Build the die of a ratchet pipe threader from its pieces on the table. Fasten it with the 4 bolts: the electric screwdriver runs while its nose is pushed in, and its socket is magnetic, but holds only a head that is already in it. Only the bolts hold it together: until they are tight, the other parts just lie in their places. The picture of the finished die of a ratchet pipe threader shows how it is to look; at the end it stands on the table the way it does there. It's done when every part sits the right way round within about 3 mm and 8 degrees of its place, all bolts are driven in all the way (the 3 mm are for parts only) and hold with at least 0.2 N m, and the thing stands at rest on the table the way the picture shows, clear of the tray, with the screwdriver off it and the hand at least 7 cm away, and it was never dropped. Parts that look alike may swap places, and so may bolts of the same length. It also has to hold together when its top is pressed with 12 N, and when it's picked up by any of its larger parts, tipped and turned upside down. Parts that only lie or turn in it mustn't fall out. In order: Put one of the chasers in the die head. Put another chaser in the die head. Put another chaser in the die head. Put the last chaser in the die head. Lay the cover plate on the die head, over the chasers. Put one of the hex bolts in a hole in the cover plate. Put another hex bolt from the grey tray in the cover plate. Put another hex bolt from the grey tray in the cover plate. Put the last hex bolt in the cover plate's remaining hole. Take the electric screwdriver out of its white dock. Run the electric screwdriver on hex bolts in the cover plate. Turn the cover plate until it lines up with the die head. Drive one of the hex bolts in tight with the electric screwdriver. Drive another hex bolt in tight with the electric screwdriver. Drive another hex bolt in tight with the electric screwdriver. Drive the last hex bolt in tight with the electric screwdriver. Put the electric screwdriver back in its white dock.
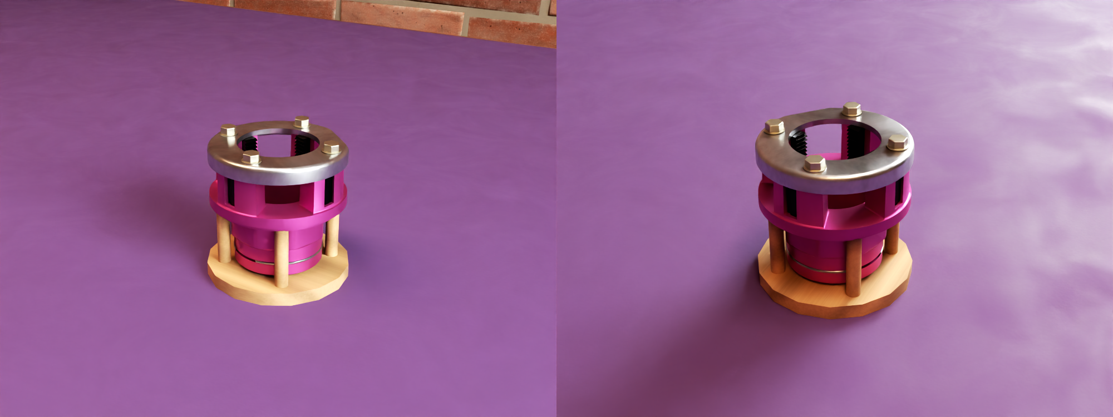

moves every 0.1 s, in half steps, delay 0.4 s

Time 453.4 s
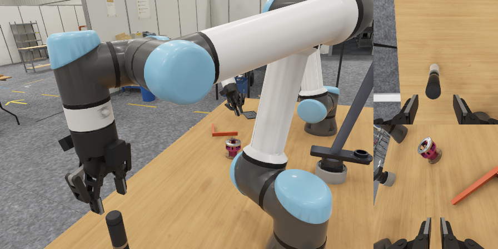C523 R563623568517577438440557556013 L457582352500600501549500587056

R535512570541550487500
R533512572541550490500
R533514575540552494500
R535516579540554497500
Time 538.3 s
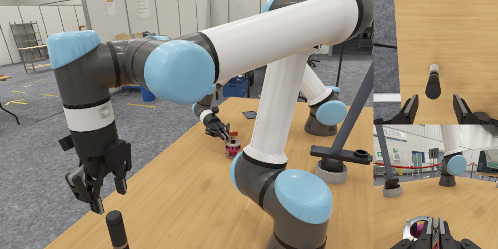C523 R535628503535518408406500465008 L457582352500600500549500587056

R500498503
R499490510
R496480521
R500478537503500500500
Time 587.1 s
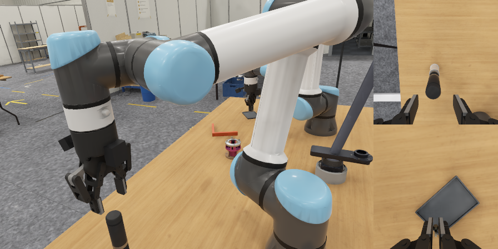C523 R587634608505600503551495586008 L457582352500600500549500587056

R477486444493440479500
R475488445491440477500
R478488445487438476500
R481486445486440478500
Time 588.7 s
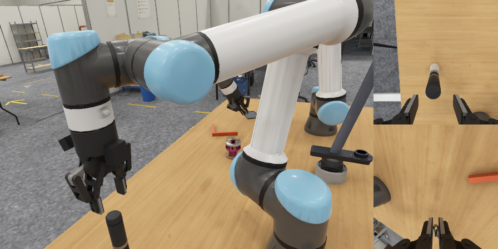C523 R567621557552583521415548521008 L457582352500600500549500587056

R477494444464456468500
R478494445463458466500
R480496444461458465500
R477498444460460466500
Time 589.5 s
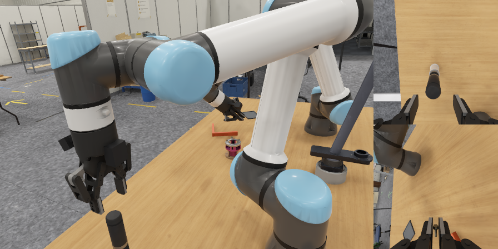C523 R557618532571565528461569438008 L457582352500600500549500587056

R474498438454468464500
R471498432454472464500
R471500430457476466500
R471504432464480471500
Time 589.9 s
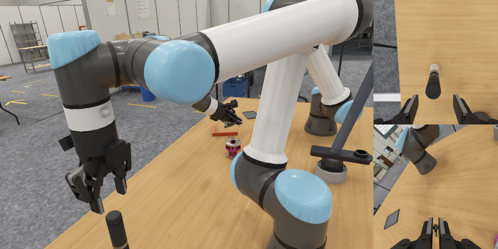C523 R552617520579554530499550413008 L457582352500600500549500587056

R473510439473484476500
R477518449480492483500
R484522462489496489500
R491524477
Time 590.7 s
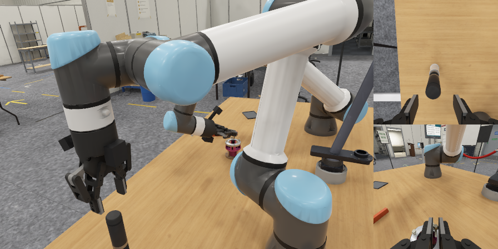C523 R541620494586538534536500407008 L457582352500600500549500587056

hold
hold
hold
hold
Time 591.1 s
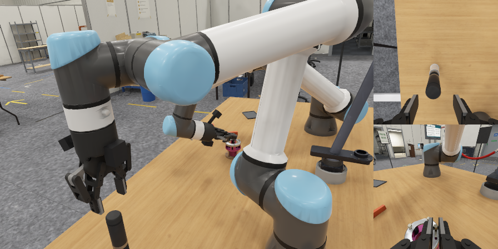C523 R541622494587538533536500407008 L457582351500600501549500587056

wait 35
R500502500503500497500
R500506497506502494500
R500508497506502494500
R499506499
R500508500
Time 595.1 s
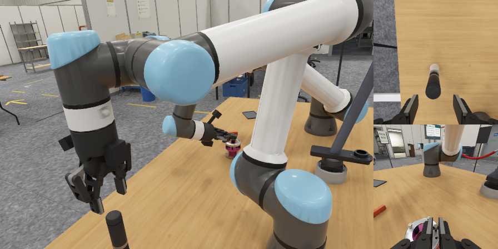C523 R541622494587537533536501407008 L457582352500600501549500587056

R501506501
R503504503
R501504501
R501502501
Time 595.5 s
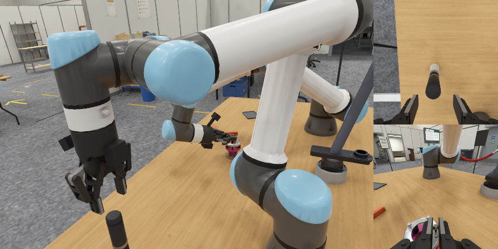C523 R541624493588534533535502406008 L457582352500600500549500587056

R503502500
hold
R501502499500500497500
R500504500501500493500
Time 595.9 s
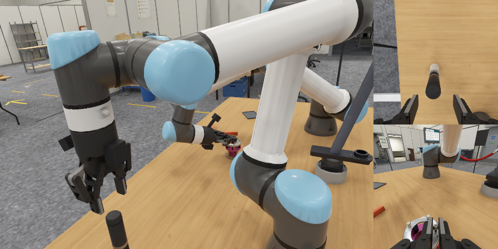C523 R541625494588534533535502406008 L457582352500600501549500587056

R500506500504500490500
R500506500506500489500
R497508500506500486500
R499506501504500490500
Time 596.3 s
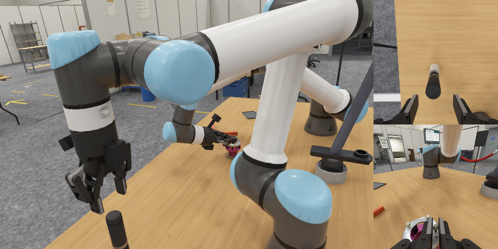C523 R542625494589531534535502406008 L457582352500600501549500587056

hold
hold
hold
hold
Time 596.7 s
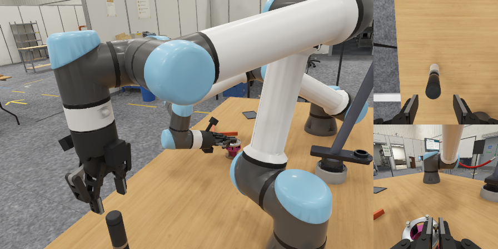C523 R541626493591523534535502406008 L457582352500600500549500587056

hold
hold
hold
hold
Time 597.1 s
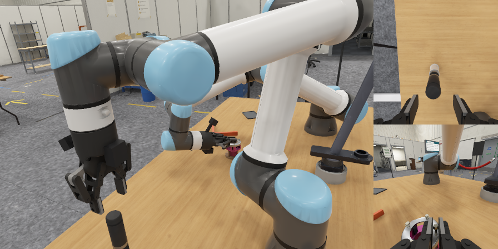C523 R541626493591523534535502406008 L457582352500600501549500587056

hold
hold
hold
hold
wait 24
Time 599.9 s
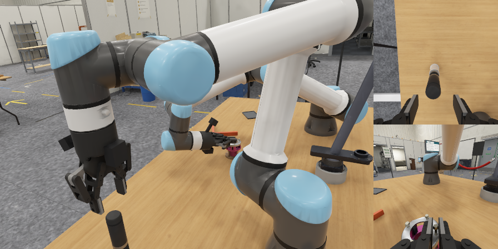C523 R541626493591523534535502406008 L457582352500600501549500587056

R500500500
hold
hold
hold
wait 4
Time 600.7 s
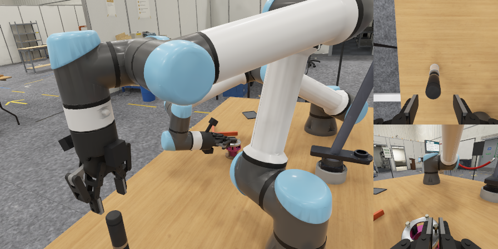C523 R541626493591523534535502406008 L457582352500600501549500587056

hold
hold
hold
hold
hold
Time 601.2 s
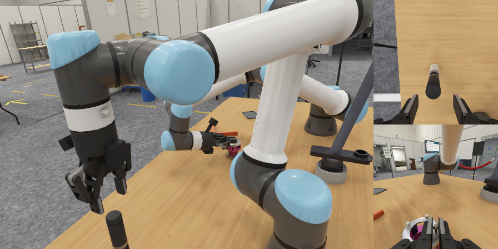C523 R541626493591523535535502406008 L457582352500600501549500587056

hold
hold
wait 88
R499502501500500497500
R497504500500500492500
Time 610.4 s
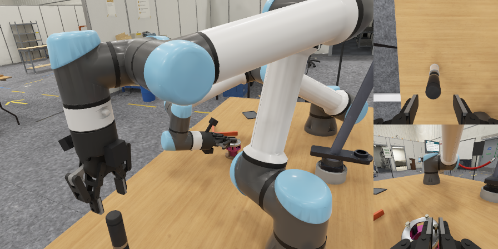C523 R541626493591523535535502406008 L457582352500600501549500587056

R497506500500498492500
R499506499500498494500
R500504500
R500504500501500499508
hold
R500500500
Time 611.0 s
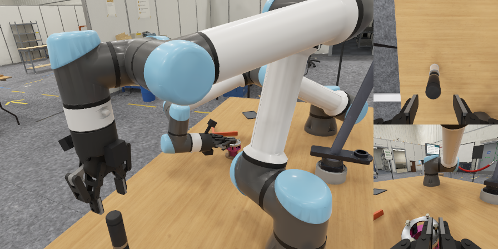C523 R541627493592519535536501407008 L457582352500600500549500587056

R493492499
R483484494
R472476497500506506500
R463472506500514514506
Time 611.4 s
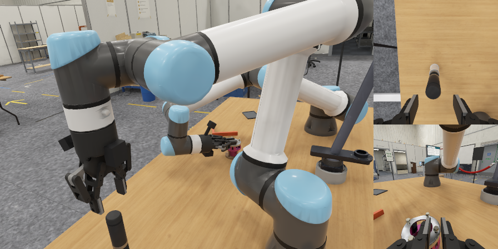C523 R541628493592517535536501407016 L457582352500600501549500587056

R462476522500526523500
R471492530502540533524
R478506537500552534500
R483510537499558530523
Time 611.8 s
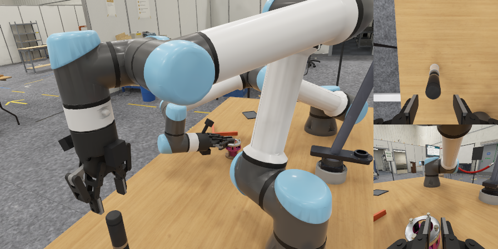C523 R536624493592521532533502406016 L457582352500600500549500587056

R489514540499562524500
R495512537497564517521
R499514538494566509500
R502518538490564502500
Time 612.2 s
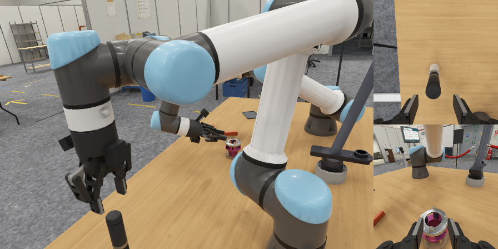C523 R530623499591541503501506400049 L457582351500600501549500587056

R509524528489558494500
R519528515490546493500
R523526503493530496500
R518518493496514499500
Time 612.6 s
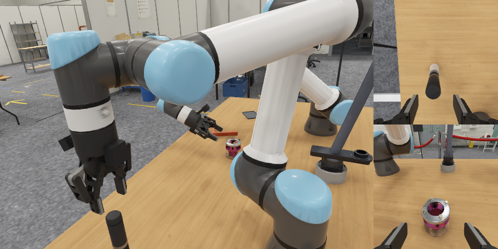C523 R529626508579548461454503411085 L457582352499600501549500587056

R511510491
hold
hold
R500500500
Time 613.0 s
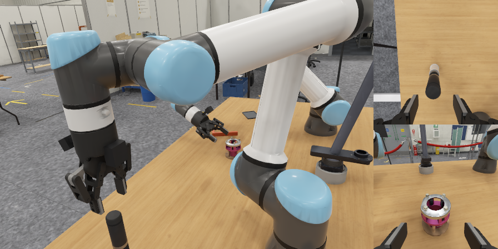C523 R533631510566541437431500428085 L457582352500600501549500587056

hold
hold
hold
hold
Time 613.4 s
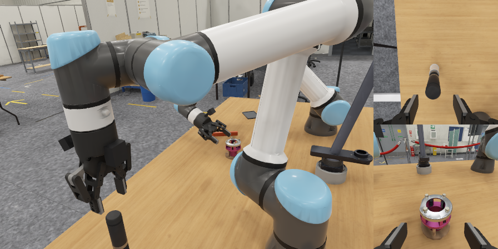C523 R534632509565541436430500428085 L457582352500600501549500587056

hold
hold
hold
hold
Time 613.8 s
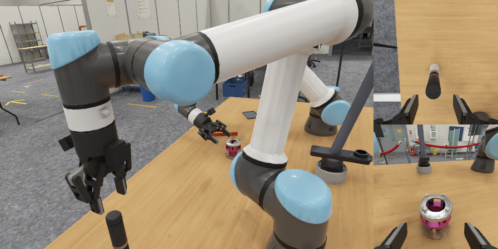C523 R534632509565541436430500428085 L457582351500600501549500587056

hold
hold
hold
hold
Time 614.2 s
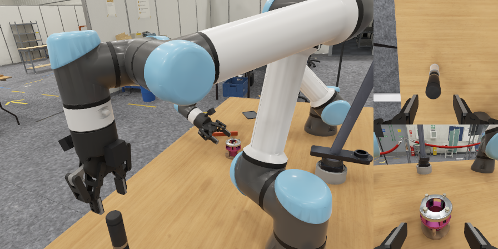C523 R534632509565541436430500428085 L457582351500600501549500587056

hold
hold
hold
hold
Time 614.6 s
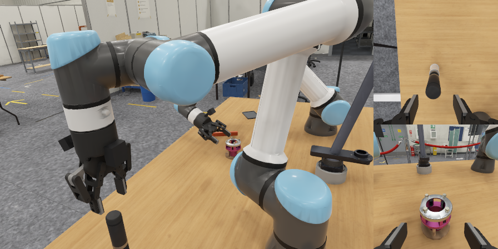C523 R534632509565541436430500428085 L457582351500600501549500587056

hold
hold
hold
hold
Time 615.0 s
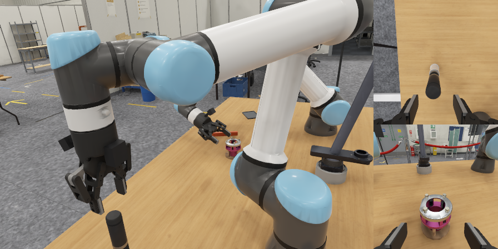C523 R534632509565541436430500428085 L457582351500600501549500587056

hold
hold
hold
hold
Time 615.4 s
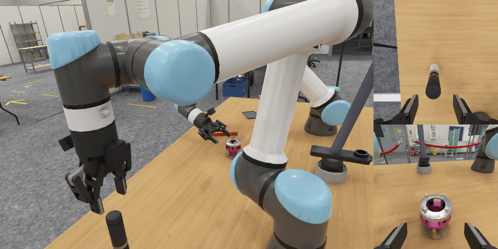C523 R534632509565541436430500428085 L457582351500600501549500587056

hold
hold
hold
hold
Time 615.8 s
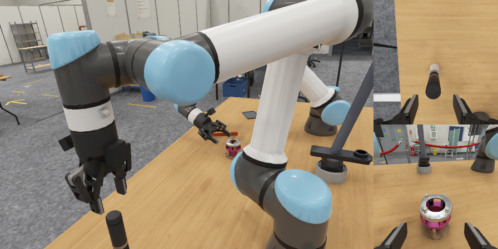C523 R534632509565541436430500428085 L457582351500600501549500587056

hold
hold
hold
hold
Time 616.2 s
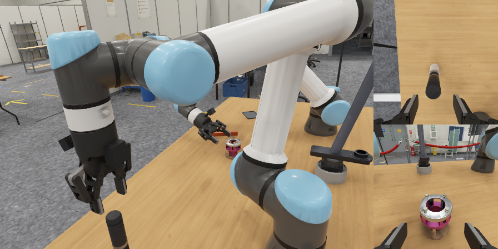C523 R534632509565541436430500428085 L457582351500600501549500587056

hold
hold
hold
hold
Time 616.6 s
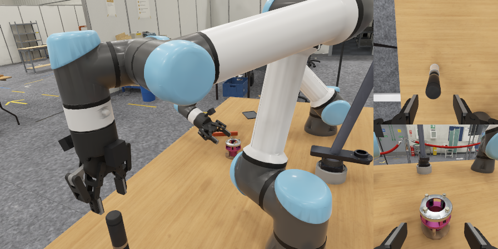C523 R534632509565541436430500428085 L457582351500600501549500587056

hold
hold
hold
hold
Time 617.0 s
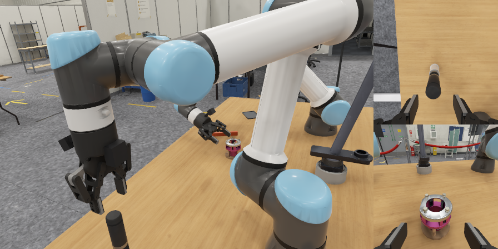C523 R534632509565541436430500428085 L457582351500600501549500587056

hold
hold
R504502496 L499506499
R511506489 L499520496
